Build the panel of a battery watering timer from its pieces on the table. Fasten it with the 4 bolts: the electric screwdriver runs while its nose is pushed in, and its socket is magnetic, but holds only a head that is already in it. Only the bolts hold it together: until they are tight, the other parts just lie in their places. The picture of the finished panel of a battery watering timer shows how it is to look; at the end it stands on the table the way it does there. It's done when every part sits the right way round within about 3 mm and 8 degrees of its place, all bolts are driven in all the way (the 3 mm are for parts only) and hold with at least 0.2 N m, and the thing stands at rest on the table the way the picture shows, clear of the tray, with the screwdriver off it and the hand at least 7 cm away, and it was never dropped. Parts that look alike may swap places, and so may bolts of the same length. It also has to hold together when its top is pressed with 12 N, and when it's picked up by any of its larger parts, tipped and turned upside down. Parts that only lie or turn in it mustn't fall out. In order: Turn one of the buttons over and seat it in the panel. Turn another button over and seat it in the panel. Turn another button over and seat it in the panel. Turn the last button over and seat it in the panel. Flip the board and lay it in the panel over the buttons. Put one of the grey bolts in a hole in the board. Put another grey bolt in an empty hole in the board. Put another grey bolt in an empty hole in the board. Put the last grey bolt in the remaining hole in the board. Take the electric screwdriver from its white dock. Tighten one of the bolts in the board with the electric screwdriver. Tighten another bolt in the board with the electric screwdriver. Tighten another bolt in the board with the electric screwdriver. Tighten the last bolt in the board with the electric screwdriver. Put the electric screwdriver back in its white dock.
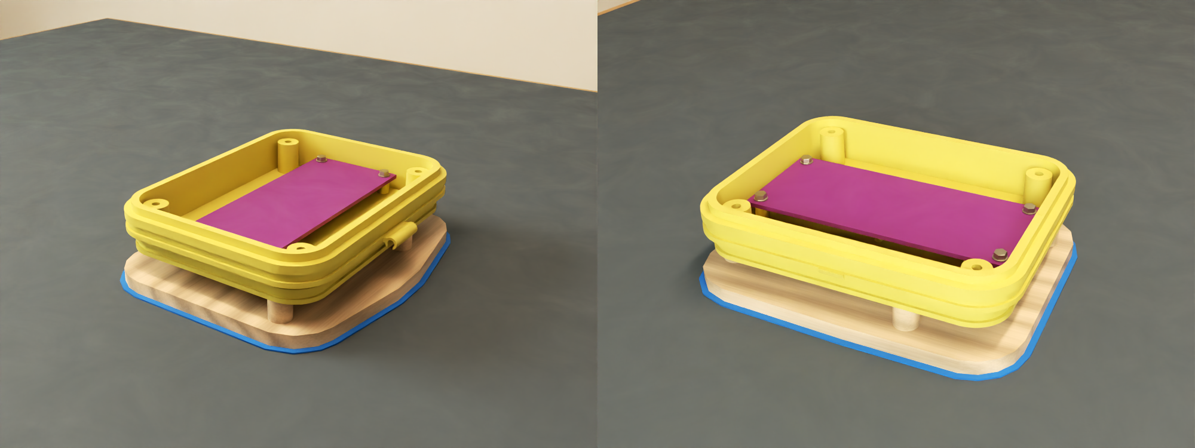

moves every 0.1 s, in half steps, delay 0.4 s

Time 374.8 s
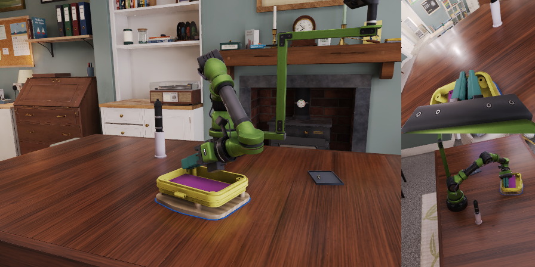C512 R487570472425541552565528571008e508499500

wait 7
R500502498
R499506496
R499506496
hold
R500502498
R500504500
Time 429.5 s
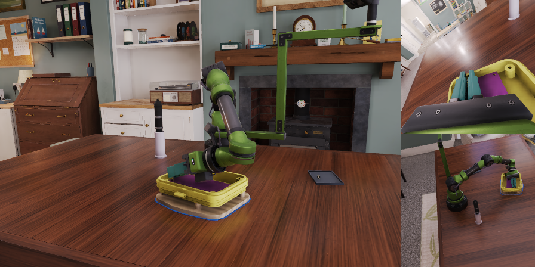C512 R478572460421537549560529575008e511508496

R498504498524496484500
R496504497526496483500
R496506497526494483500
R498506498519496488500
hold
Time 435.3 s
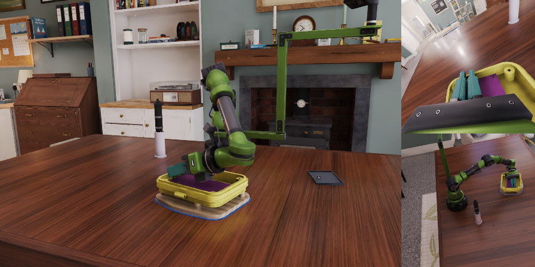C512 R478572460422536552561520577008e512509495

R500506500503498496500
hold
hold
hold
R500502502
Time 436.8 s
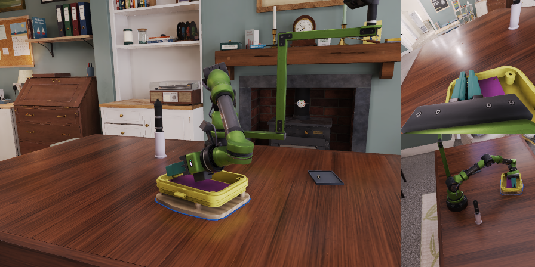C512 R477571460422536551560521577008e511508496

hold
hold
hold
hold
hold
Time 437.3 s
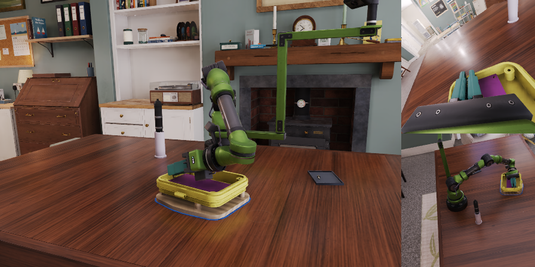C512 R478570461421535550560529574008e511508496

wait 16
R500494500
R500484500
R510478502501500496500
R527474506504496489500
R543476509506492479500
R557482512508490471500
R563488513509488467500e492464519
R565492513509486467500
R562492515506484469500
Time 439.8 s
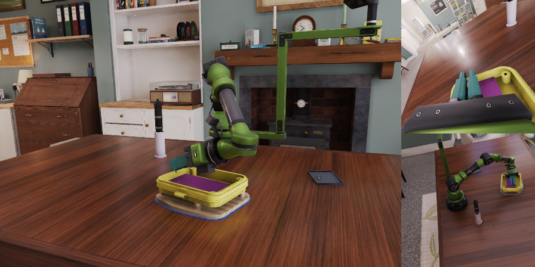C512 R482565461422539549560523576008e512501499

R562494517506482469500
R562496517506482469500
R562498515506482469500e485484513
R563500513506482471500
R561500512504480470500
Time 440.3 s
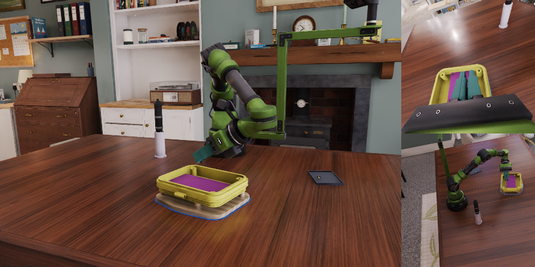C512 R499562465431559542552500585008e510491504

R561498512504478470500
R561498512504478472500e484494509
R563500513502478472500
R563502513502476472500
R562504515501474474500
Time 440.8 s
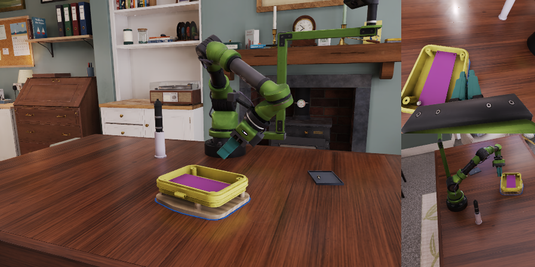C512 R517562469443575533532483593008e507487508

R564508517499474473500
R564514515499476473500e482514496
R561518512497474475500
R563524513497472477500
R562530515497474477500
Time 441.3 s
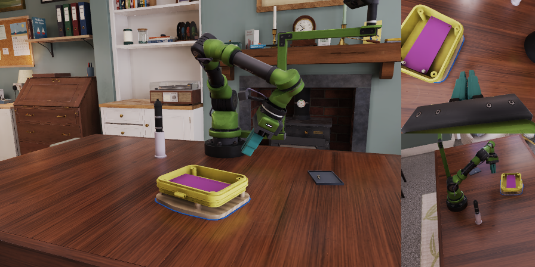C512 R534562473458588523504476597008e503487509

R562536515495474476500e489534482
R563542513492472478500
R565546511492470478500
R565550513492470478500
R556550514491474482500e502542478
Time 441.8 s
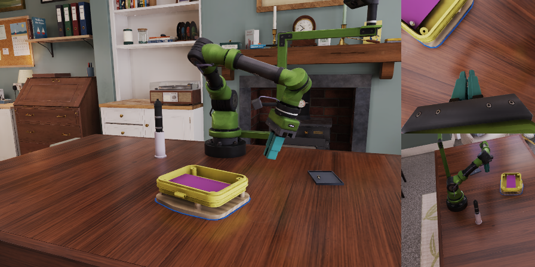C512 R552569477475596511474482595008e500493506

R547544510491480486500
R533534507494486489500
R515524505
R502514502
R498510502500498500500
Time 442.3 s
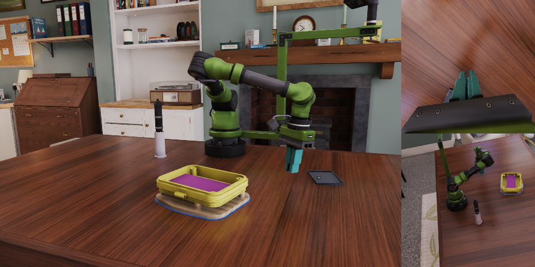C512 R568582480492600499448496585008e502503500

R498506500500498500512
hold
hold
hold
hold
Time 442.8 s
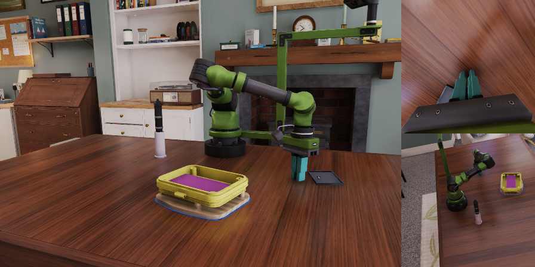C512 R571587481495600497443500582008e502506499

hold
hold
hold
hold
hold
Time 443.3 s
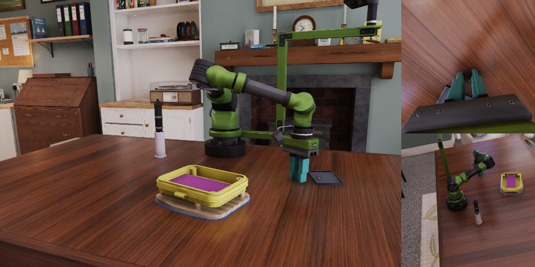C512 R571587481495600497443500582020e502506499

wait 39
R500498500500494500500
R502498500502486498500
R502498498505478497500
R500498498507472495500
R500500498507468495500e488512500
R502500498505468495500
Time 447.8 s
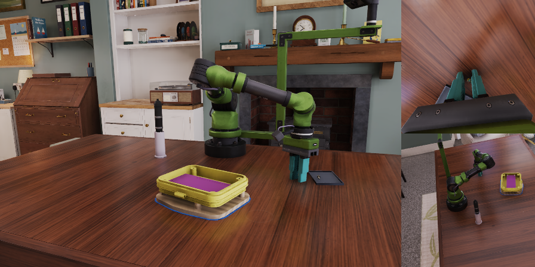C512 R572587481496600498439500579020e502506499

R500502498503472495500
R500502498503476495500
R500502500503482496500
R500500500502488498500
R500500500502492498500
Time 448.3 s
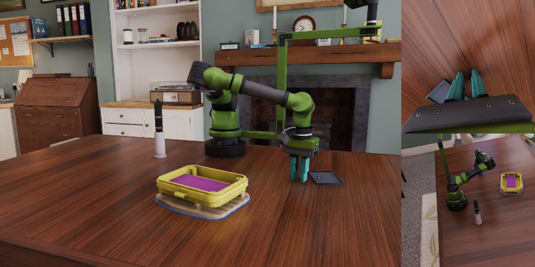C512 R572587481501600502419499559020e499508499

hold
hold
hold
hold
hold
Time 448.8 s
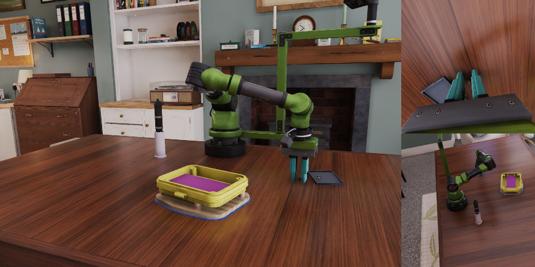C512 R572587481503600505413500550020e499508499

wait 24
R500500500500500500497
hold
hold
R500500500500500500497
R500500500500500500497
hold
R500500500500500500497
hold
R500502500500500500497
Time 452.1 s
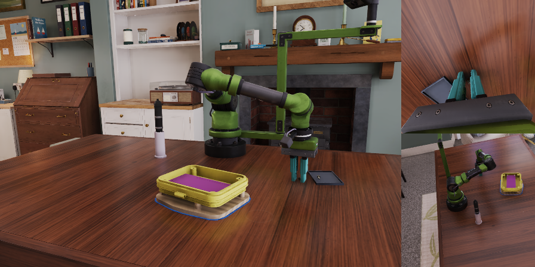C512 R572587481503600505413500550014e499508499

hold
hold
hold
hold
hold
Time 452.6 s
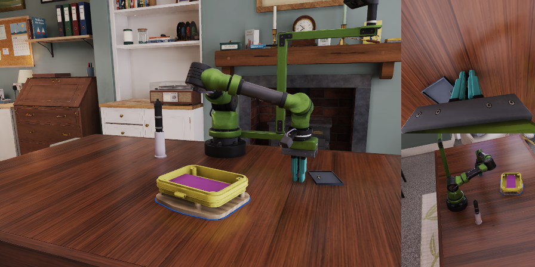C512 R572587481503600505413500549009e499508499

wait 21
R500494500
R500484500
R491470496502504502500
R473460492505512507500e494478511
R457452489509518514500
R447450487511524518500
R440450486512526519500
R436452483512528521500
R436456483510528522500e503470517
